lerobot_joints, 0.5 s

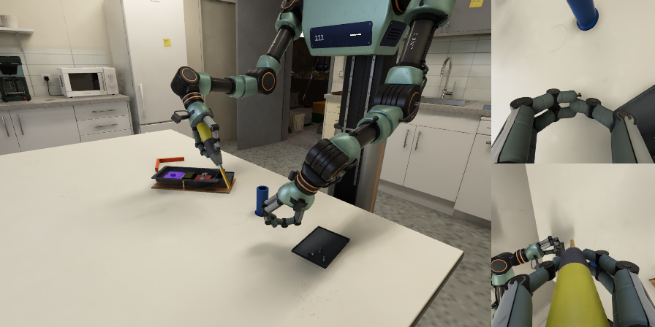R joints 31 -2 66 38 -94 95, 586 -72 988, 1 64 -77, 0 -77 -64, 28, tips 0 -24 145, 12 21 146, -12 22 146. L joints 18 2 61 32 -71 -47, 542 140 826, 17 -49 -86, -75 51 -43, 0, tips 0 4 129, 12 -3 130, -12 -2 129. Torso joints 868. Base. Camera 984 568 1221, -59 -73 -35, -78 63 0
{"right_j1.pos": 31.3, "right_j2.pos": -1.8, "right_j3.pos": 66.0, "right_j4.pos": 38.4, "right_j5.pos": -94.4, "right_j6.pos": 95.4, "right_grip.pos": 22, "right_thumb_x.pos": 0.0, "right_thumb_y.pos": -23.9, "right_thumb_z.pos": 145.2, "right_index_x.pos": 11.5, "right_index_y.pos": 21.1, "right_index_z.pos": 145.9, "right_middle_x.pos": -11.5, "right_middle_y.pos": 21.7, "right_middle_z.pos": 146.0, "left_j1.pos": 17.7, "left_j2.pos": 1.6, "left_j3.pos": 60.8, "left_j4.pos": 31.8, "left_j5.pos": -70.5, "left_j6.pos": -47.5, "left_grip.pos": 0, "left_thumb_x.pos": 0.0, "left_thumb_y.pos": 4.1, "left_thumb_z.pos": 128.9, "left_index_x.pos": 11.5, "left_index_y.pos": -3.2, "left_index_z.pos": 130.1, "left_middle_x.pos": -11.5, "left_middle_y.pos": -2.3, "left_middle_z.pos": 129.5, "t1.pos": 867.5, "forward.pos": 0.0, "left.pos": 0.0, "turn_left.pos": 0.0}

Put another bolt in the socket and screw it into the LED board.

{"right_j1.pos": 31.3, "right_j2.pos": -1.8, "right_j3.pos": 66.3, "right_j4.pos": 38.4, "right_j5.pos": -94.5, "right_j6.pos": 95.5, "right_grip.pos": 11, "right_thumb_x.pos": 0.0, "right_thumb_y.pos": -1.7, "right_thumb_z.pos": 137.1, "right_index_x.pos": 11.5, "right_index_y.pos": -0.9, "right_index_z.pos": 136.9, "right_middle_x.pos": -11.5, "right_middle_y.pos": 2.7, "right_middle_z.pos": 139.1, "left_j1.pos": 17.8, "left_j2.pos": 0.9, "left_j3.pos": 59.8, "left_j4.pos": 36.6, "left_j5.pos": -68.0, "left_j6.pos": -28.0, "left_grip.pos": 0, "left_thumb_x.pos": 0.0, "left_thumb_y.pos": 0.1, "left_thumb_z.pos": 125.8, "left_index_x.pos": 11.5, "left_index_y.pos": 0.7, "left_index_z.pos": 127.7, "left_middle_x.pos": -11.5, "left_middle_y.pos": 1.0, "left_middle_z.pos": 128.2, "t1.pos": 867.7, "forward.pos": 0.0, "left.pos": 0.0, "turn_left.pos": 0.0}
